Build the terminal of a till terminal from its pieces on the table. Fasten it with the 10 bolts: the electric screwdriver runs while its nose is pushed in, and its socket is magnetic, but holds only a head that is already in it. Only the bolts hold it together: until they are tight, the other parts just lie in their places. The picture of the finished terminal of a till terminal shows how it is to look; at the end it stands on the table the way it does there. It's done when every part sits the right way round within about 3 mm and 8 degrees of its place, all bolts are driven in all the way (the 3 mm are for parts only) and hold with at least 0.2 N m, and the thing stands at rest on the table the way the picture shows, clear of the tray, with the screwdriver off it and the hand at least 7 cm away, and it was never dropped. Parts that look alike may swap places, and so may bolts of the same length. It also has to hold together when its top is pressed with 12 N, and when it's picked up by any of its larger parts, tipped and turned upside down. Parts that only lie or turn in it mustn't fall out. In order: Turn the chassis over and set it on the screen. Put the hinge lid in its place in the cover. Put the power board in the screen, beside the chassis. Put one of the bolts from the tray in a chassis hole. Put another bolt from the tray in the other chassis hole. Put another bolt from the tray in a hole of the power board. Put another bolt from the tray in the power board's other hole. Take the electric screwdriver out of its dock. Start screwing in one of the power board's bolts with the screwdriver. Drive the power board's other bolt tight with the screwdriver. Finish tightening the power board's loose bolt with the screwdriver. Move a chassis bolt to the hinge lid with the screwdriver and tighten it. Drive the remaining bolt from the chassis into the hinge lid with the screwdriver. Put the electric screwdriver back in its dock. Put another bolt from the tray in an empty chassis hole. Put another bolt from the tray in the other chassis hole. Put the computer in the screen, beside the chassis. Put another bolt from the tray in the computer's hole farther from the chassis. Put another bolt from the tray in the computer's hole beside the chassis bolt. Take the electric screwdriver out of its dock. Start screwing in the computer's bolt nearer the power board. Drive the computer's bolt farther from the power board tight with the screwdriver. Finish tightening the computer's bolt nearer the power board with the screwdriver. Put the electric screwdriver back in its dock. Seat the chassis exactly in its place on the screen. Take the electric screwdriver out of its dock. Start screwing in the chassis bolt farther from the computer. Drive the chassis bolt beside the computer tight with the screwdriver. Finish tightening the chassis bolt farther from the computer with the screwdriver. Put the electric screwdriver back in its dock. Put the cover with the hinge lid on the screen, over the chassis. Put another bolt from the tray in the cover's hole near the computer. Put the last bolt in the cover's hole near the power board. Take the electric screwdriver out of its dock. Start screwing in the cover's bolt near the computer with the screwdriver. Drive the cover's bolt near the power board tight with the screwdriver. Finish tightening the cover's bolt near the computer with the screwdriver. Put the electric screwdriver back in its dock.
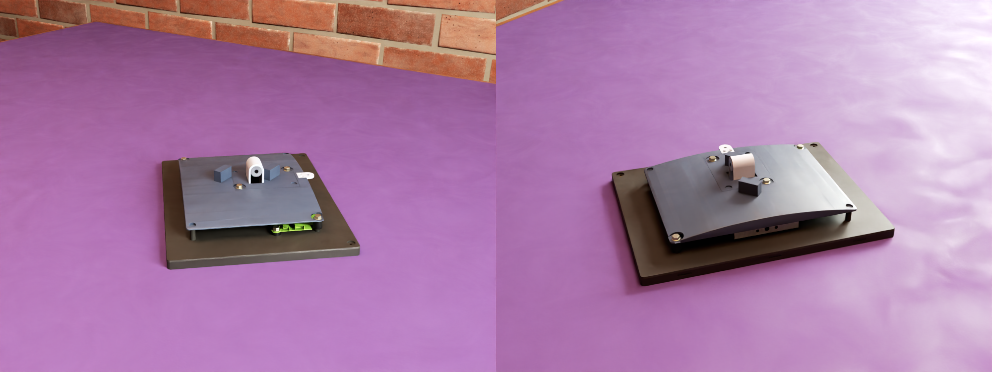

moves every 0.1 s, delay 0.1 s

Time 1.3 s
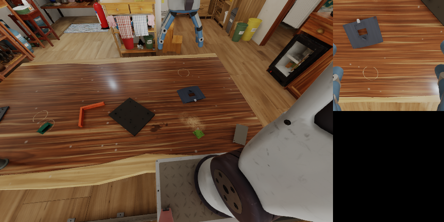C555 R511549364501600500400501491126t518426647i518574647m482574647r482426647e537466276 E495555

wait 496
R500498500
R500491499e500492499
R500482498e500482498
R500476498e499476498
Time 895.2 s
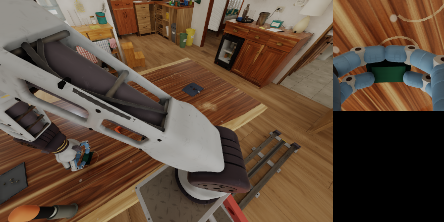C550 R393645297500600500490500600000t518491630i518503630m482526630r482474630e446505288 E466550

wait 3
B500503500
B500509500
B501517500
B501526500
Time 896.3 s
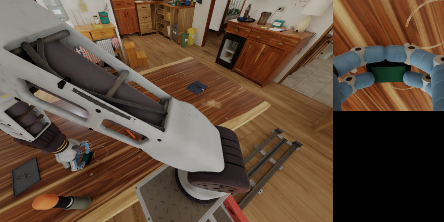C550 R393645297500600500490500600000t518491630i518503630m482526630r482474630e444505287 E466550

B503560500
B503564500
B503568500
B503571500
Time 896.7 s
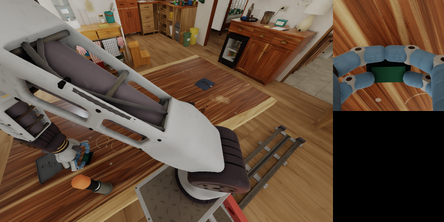C550 R393645297500600500490500600000t518491630i518503630m482526630r482474630e443505287 E466550

B503573500
B503574501
B503574501
B503572500
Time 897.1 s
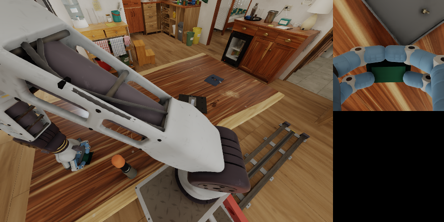C550 R393645297500600500490500600000t518491630i518503630m482526630r482474630e443505286 E466550

B503570500
B503567500
B503563500
B502557500
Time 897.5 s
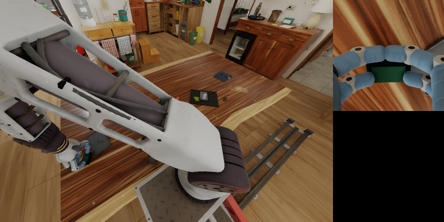C550 R393645297500600500490500600000t518491630i518503630m482526630r482474630e446505288 E466550

B502552500
B502545500
B502538500
B501530500
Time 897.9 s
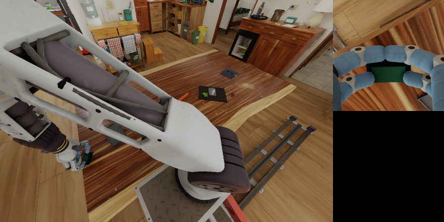C550 R393645297500600500491500600000t518491630i518503630m482526630r482474630e445505288 E466550

B501523500
B501515500
hold
hold
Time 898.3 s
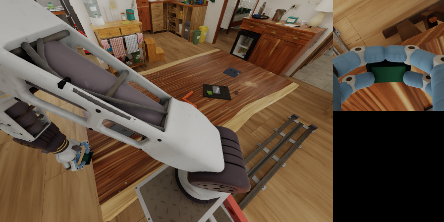C550 R393645297500600500491500600000t518491630i518503630m482526630r482474630e446505288 E466550

hold
hold
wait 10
R500499500
R500494501
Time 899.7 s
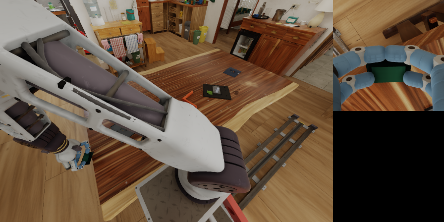C550 R393645297500600500490500600000t518491630i518503630m482526630r482474630e446505288 E466550

R500486502
R505477505500501500500
R512472508500502500500
R522476514500505500500
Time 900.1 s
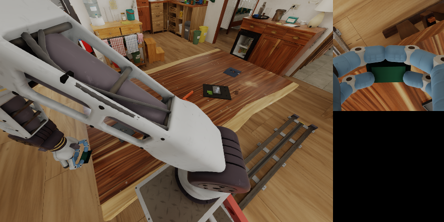C550 R394638299500600500491500600000t518491630i518503630m482526630r482474630e452499289 E466550

R528484518500508500500
R533491521500511500500
R535495521500514499500
R536498522500516499500
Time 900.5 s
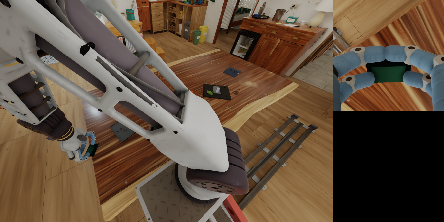C550 R405632305499600500502500600000t518491630i518503630m482526630r482474630e459493292 E466550

R536500523500516500500
R535501524500516500500
R535501523500517499500
R535501522500517499500
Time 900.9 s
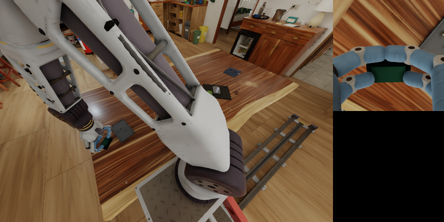C550 R421632316499600499528501596000t518491630i518503630m482526630r482474630e467488299 E466550

R535500522501516500500
R535500522501516500500
R535500523500517500500
R535500524500517499500
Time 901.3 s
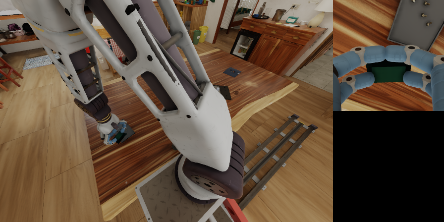C550 R436632325499600500550500587000t518491630i518503630m482526630r482474630e475485305 E466550

R535500524500516499500
R536499524500516499500
R537498525500517500500
R536498524500517500500
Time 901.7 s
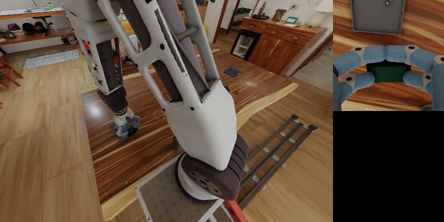C550 R449632334500600499567501574000t518491630i518503630m482526630r482474630e481484310 E466550

R536499522501516499500
R536501521501516499500
R537501522500516500500
R537501522500517500500
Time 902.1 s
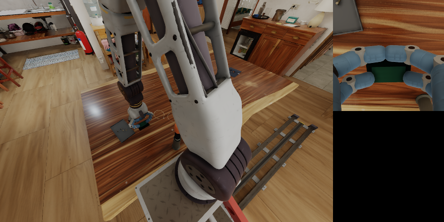C550 R464632343500600500583500556000t518491630i518503630m482526630r482474630e489482316 E466550

R538500520500517499500
R537500520500516499500
R537500521500516499500
R537501521501517499500
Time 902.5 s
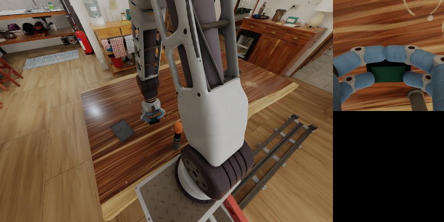C550 R482632353499600499595501532000t518491630i518503630m482526630r482474630e501482324 E466550

R537501522501517499500
R536500523500516500500
R535500523500516500500
R535499521500517499500
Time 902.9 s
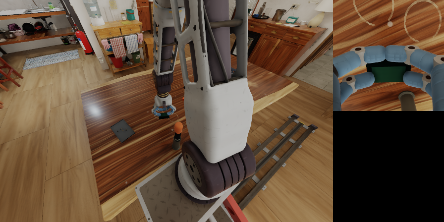C550 R497632362499600500600501508000t518491630i518503630m482526630r482474630e511482329 E466550

R536499520500517499500
R536498521500516500500
R536499522500516500500
R536499521501516499500
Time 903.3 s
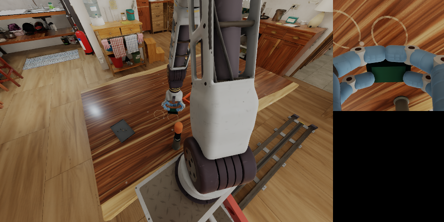C550 R512632371499600499599501484000t518491630i518503630m482526630r482474630e520484333 E466550

R537500519500517499500
R536499519500517499500
R534499520500516499500
R534499519500516500500
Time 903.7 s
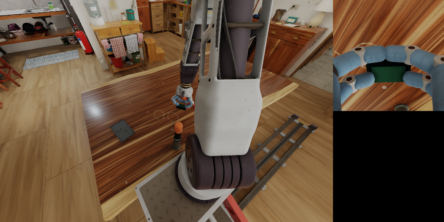C550 R527632379500600500592500461000t518491630i518503630m482526630r482474630e529485336 E466550

R536501519500517500500
R536501519500517499500
R534501519500516499500
R535501518501516500500
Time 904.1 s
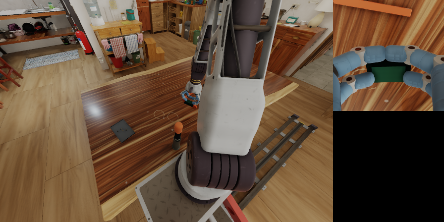C550 R542632387500600499580500440000t518491630i518503630m482526630r482474630e537489340 E466550

R536501519501516500500
R536500519500517499500
R535499520500517499500
R536498519500516500500
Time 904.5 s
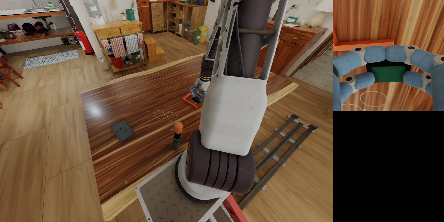C550 R557632395500600500563500422000t518491630i518503630m482526630r482474630e545493343 E466550

R536498519500516500500
R536500519500517499500
R536501520500517499500
R536502520500516500500
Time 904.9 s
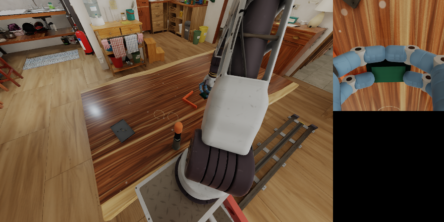C550 R572632403500600500542500409000t518491630i518503630m482526630r482474630e553498346 E466550

R536501520500516500500
R536501520500516500500
R536500519500517499500
R535499518501517499500
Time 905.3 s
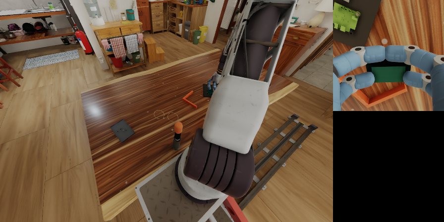C550 R586632410499600499523500403000t518491630i518503630m482526630r482474630e560503349 E466550

R534498518501516500500
R534500518500516500500
R534502519500515500500
R534503519500513499500
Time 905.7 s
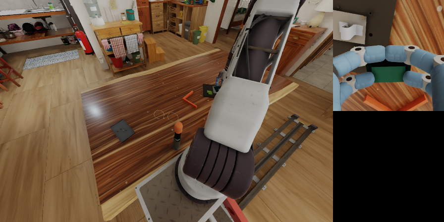C550 R602632419500600500496500400000t518491630i518503630m482526630r482474630e569513353 E466550

R534504520500511499500
R533508521500507500500
R532512520501504500500
R524518515
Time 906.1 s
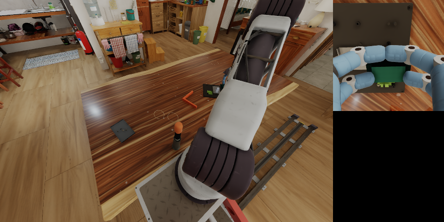C550 R616635427500600499483499402000t518491630i518503630m482526630r482474630e576527358 E466550

R515522509
R506520504
R501513501
R499506500
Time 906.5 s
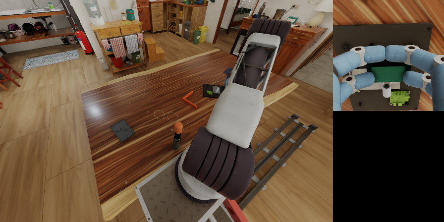C550 R622642431500600500482500402000t518491630i518503630m482526630r482474630e579535360 E466550

hold
hold
hold
hold
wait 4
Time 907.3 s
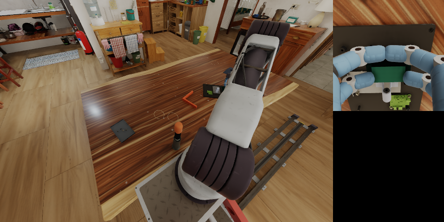C550 R621643431500600500482500402000t518491630i518503630m482526630r482474630e579535360 E466550

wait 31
R500502500
R500503500
R500504499
R501503500
R501502500
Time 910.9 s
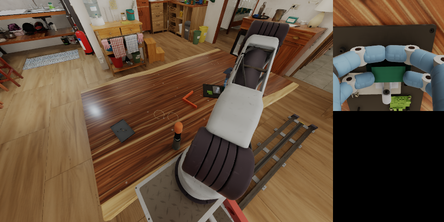C550 R621645430500600500482500402000t518491630i518503630m482526630r482474630e579536360 E466550

hold
hold
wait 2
R499500500
R498502500
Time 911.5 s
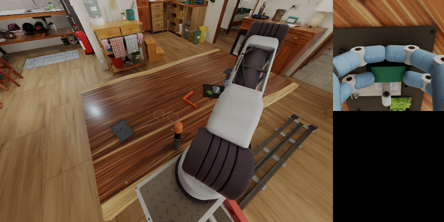C550 R622645430500600500482500402000t518491630i518503630m482526630r482474630e579536360 E466550

R499505501
R500508500
R500509500
R500509500e497510502
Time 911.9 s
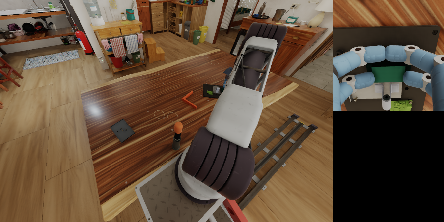C550 R621647431500600500482500402000t518491630i518503630m482526630r482474630e579537361 E466550

R500509500
R499508499
R501502499e498505500
R500504500
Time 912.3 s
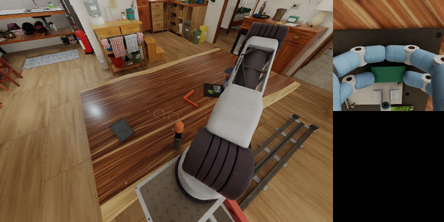C550 R622647429500600500482500402000t518491630i518503630m482526630r482474630e580536360 E466550

hold
hold
hold
hold
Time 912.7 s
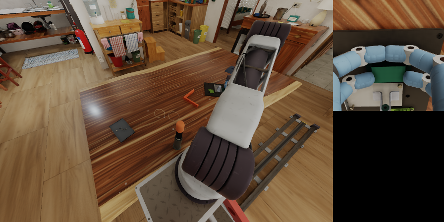C550 R622646429500600500482500402000t518492630i518502629m482526630r482474630e580535360 E466550

hold
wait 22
R500499500
hold
hold
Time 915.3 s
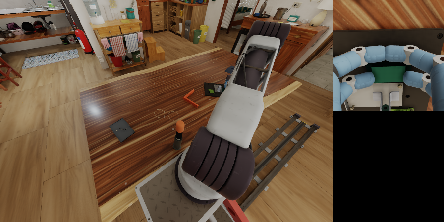C550 R622646429500600500482500402000t518492630i518502629m482526630r482474630e580535360 E466550

R500500499
hold
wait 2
R501500501
hold
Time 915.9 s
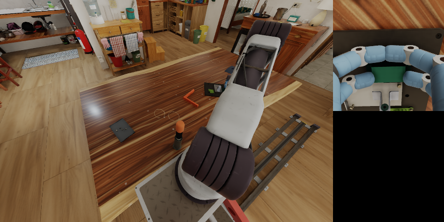C550 R622646428500600500482500402000t518492630i518502629m482526630r482474630e580535359 E466550

hold
R500500500
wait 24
R500501500
hold
R500502500
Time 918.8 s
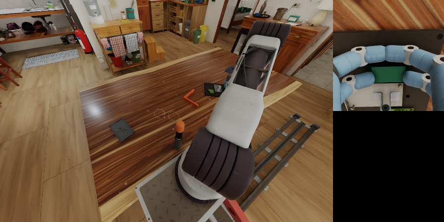C550 R623646429500600500482500402000t518492630i518502629m482526630r482474630e580536360 E466550

hold
hold
hold
hold
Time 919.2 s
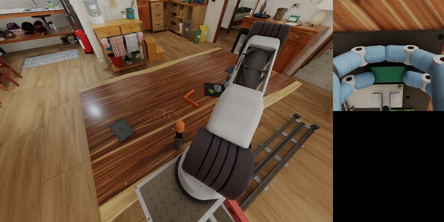C550 R623647429500600500482500402000t518492630i518502629m482526630r482474630e580536360 E466550

hold
hold
hold
hold
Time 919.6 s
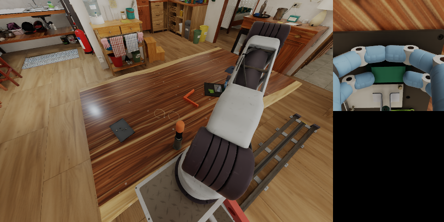C550 R623647429500600500482500402000t518492630i518502629m482526630r482474630e580536360 E466550

hold
hold
hold
hold
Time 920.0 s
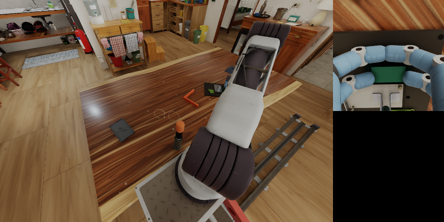C550 R623647429500600500482500402000t518492630i518502629m482526630r482474630e580536360 E466550

hold
hold
hold
hold
hold
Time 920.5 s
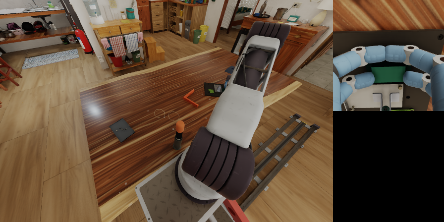C550 R623647429500600500482500402000t518492630i518502629m482526630r482474630e580536360 E466550

hold
hold
hold
hold
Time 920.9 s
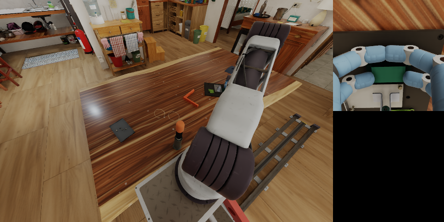C550 R623647429500600500482500402000t518492630i518502629m482526630r482474630e580536360 E466550

hold
hold
Rt500502499i500496497m500494498
Rt500495500i500505500m500497499r500503499
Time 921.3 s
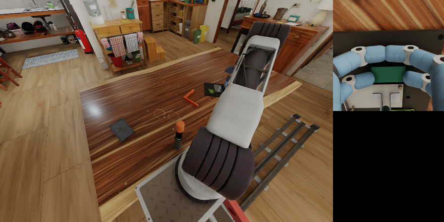C550 R623647429500600500482500402000t518492630i518502629m482526630r482474630e580536360 E466550

Rt500484503i500520502m500502500r500498500
Rt500478501i500529501m500506500r500494500
Rt500482501i500525501m500507501r500494501
hold
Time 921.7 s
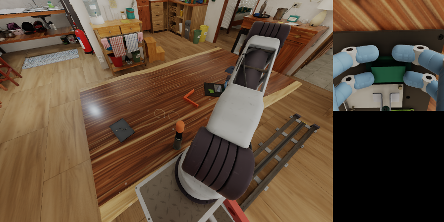C550 R623647429500600500482500402024t518478632i518517631m482527630r482472630e580536360 E466550

Rm500502500
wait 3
Rt500500499
hold
R500499500
R500497500
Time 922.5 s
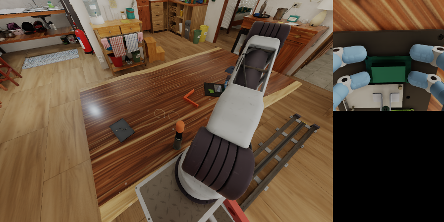C550 R623647429500600500482500402048t518468630i518532631m482532630r482468631e580536360 E466550

R500494500
R500492499
R500492499
R500494500
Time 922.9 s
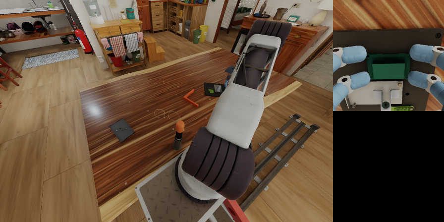C550 R623644429500600500482500402048t518468630i518532631m482532630r482468631e580534359 E466550

R500496501
hold
hold
hold
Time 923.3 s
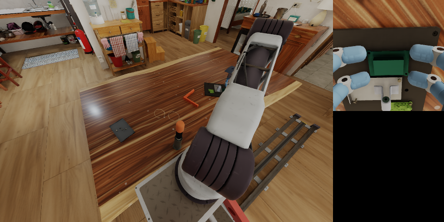C550 R623643429500600500482500402048t518468630i518532631m482532630r482468631e580533359 E466550

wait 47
B499494500
B499481500
B499465500
B498451500
B497443500
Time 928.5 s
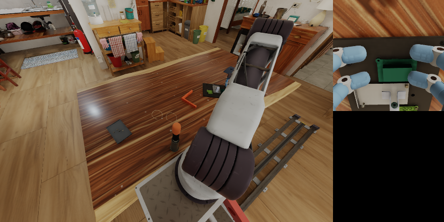C550 R623643429500600500482500402048t518468630i518532631m482532630r482468631e582533360 E466550

B497440500
B498443500
B498450500
B498462500
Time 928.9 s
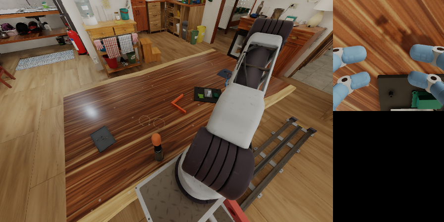C550 R623643429500600500482500402048t518468630i518532631m482532630r482468631e579533359 E466550

B499478500
hold
hold
hold
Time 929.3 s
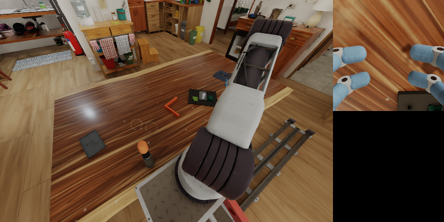C550 R623643429500600500482500402048t518468630i518532631m482532630r482468631e579534359 E466550

hold
hold
hold
hold
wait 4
